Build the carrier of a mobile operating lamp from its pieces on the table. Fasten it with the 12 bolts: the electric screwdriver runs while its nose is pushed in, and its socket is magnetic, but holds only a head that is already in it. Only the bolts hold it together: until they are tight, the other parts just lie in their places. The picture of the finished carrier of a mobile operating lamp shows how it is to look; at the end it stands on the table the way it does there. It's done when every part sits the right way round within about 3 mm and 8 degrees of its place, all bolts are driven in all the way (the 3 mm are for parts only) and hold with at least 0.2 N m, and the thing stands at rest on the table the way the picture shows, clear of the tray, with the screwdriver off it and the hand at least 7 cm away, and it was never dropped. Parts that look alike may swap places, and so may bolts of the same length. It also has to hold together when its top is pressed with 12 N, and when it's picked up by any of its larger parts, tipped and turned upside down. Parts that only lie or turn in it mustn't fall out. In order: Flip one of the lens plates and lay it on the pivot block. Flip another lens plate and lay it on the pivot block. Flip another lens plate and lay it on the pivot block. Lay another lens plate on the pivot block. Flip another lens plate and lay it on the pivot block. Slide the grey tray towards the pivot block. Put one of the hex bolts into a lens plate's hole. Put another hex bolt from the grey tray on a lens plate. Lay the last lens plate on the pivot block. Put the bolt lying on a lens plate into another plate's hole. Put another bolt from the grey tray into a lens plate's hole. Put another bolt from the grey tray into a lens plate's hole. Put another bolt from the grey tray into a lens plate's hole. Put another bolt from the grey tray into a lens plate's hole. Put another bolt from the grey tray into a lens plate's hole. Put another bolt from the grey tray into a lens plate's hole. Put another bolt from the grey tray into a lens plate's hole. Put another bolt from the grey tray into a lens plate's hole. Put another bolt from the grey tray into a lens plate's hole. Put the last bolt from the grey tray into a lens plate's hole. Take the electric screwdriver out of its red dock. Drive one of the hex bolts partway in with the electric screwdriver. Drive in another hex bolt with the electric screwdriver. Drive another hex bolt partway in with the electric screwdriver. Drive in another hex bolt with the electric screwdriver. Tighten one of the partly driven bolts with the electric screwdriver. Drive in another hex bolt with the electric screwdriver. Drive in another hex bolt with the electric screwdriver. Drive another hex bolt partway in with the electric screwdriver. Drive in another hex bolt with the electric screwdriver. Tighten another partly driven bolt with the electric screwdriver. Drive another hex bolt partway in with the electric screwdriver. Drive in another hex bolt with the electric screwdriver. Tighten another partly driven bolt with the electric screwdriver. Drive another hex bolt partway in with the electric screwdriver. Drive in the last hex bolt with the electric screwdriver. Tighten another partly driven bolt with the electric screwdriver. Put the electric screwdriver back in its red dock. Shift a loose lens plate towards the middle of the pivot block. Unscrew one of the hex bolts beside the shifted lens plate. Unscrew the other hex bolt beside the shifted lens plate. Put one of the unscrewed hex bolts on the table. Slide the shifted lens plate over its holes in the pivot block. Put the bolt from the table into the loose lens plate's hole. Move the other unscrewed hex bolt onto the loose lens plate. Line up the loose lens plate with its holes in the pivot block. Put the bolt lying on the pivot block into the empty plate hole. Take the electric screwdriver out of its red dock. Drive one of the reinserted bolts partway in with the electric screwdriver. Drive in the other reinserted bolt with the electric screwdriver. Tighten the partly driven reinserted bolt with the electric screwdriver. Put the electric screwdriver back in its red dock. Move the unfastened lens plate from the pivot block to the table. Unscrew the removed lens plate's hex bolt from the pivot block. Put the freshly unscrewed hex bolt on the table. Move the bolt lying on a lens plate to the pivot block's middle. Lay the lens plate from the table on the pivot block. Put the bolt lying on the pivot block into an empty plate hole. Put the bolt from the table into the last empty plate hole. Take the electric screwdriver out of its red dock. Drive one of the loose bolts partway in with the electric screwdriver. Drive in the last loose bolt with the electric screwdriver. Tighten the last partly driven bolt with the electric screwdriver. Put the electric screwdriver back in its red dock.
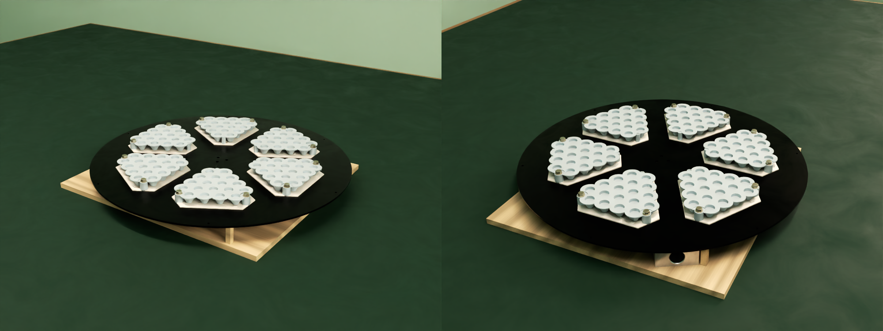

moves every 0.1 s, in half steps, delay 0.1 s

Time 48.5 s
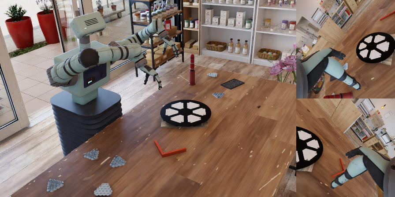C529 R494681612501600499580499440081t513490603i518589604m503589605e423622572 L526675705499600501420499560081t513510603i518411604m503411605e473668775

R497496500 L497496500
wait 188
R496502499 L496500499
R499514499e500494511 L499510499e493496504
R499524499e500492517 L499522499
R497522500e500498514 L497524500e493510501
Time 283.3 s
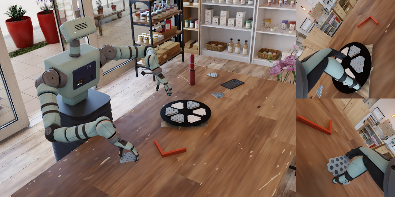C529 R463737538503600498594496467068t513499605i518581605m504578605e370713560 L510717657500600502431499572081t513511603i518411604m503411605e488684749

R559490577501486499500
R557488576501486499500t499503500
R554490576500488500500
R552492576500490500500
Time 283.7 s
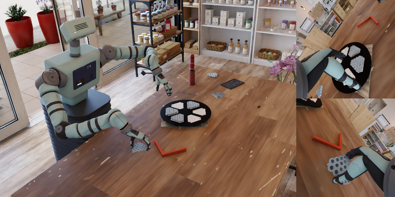C529 R476736555503600499597496477068t512499605i518581605m504578605e382712564 L510717657500600502431499572081t513511603i518411604m503411605e488684749

R553496577501490499500t500502500
R556498577501492499500
R556500580500492500500
R556500583500490500500
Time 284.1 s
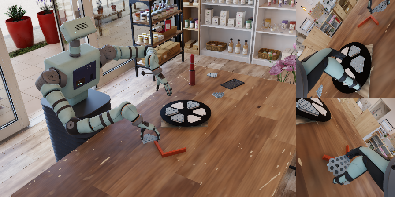C529 R488736573503600499599497484068t512499604i518581605m504578605e394711572 L510717657500600502431499572081t513511603i518411604m503411605e488684749

R556498583501490499500t501503501
R553496577500492497500
R546496564499494499500
R531496546500494500500
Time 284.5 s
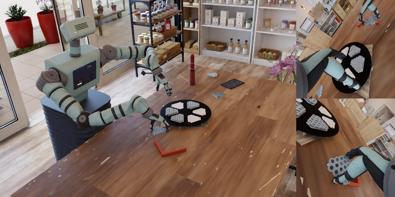C529 R501736590503600500599497490068t513499605i518581605m504578605e405708582 L510717658500600502431499572081t513511603i518411604m503411605e488684749

R515496527
hold
hold
Rt500503500
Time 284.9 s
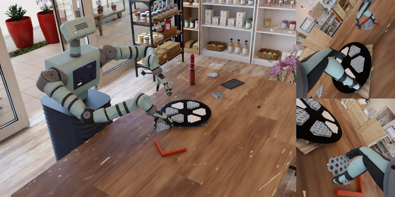C529 R503736593503600500600497492068t513499605i518581605m504578605e408707584 L510717657500600502431499572081t513511603i518411604m503411605e488684749

hold
hold
B501502500
R497496500 B504511500
B507523500
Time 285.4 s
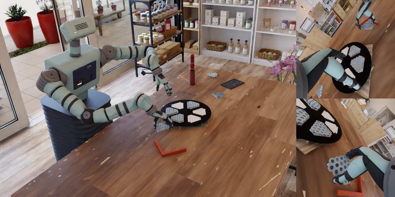C529 R503736593504600500600496492068t513499604i518581605m504578605e409707585 L511717658500600502431499572081t513511603i518411604m503411605e490684750

B511535500
B515545500
B518552500
Rt499502500 B519556500
